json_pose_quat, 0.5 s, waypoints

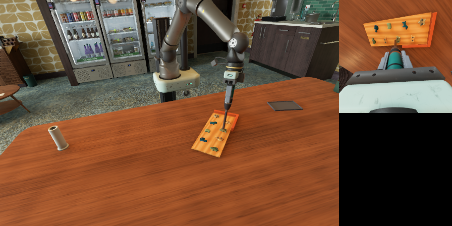R 632 134 171, 15 -14 -98, -70 69 -21, 33. Base. Camera 1218 -241 522, -84 15 -53, 22 97 -8
{"arm": {"position": [0.632, 0.134, 0.171], "rotation": [0.042, -0.383, 0.918, -0.096], "gripper": 0.033}, "base": [0.000, 0.000, 0.000]}

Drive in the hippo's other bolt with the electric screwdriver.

{"arm": {"position": [0.657, 0.103, 0.177], "rotation": [0.014, 0.007, 1.000, -0.004], "gripper": 0.023}}
